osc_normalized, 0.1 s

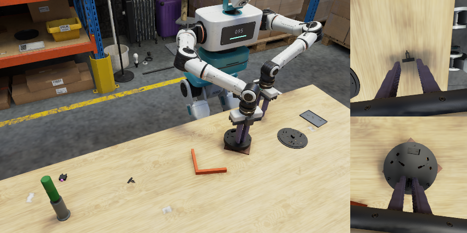R 565 -223 49, 0 0 -100, 17 99 0, 15. L 419 -2 24, 0 0 -100, -100 -9 0, 39. Base. Camera 1231 -852 927, -69 32 -65, 41 91 0

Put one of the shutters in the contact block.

[0.002, 0.000, 0.047, 0.000, 0.000, 0.000, 0.76, 0.000, -0.002, -0.024, 0.000, 0.000, 0.000, 0.40, 0.000, 0.000, 0.000]
